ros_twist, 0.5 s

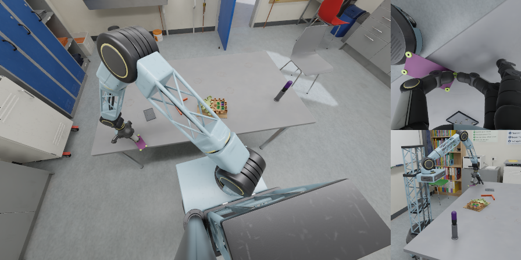R 508 511 28, 0 0 -100, 67 74 0, 4, tips 0 -16 158, 30 99 175, 0 12 160, -30 108 170. Base. Camera 3 187 885, 47 -13 -88, -26 -96 0

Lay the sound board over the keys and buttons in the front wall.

twist: {linear: {x: 0.110, y: -0.147, z: 0.017}, angular: {x: 0.00, y: 0.02, z: -0.19}}
gripper: {position: 0.000}
thumb: {thumb_x: 0.000, thumb_y: 0.000, thumb_z: 0.000}
index: {index_x: 0.000, index_y: -0.004, index_z: 0.001}
middle: {middle_x: 0.000, middle_y: 0.000, middle_z: 0.000}
ring: {ring_x: 0.000, ring_y: 0.000, ring_z: 0.000}
cmd_vel: {linear: {x: 0.000, y: 0.000}, angular: {z: 0.000}}
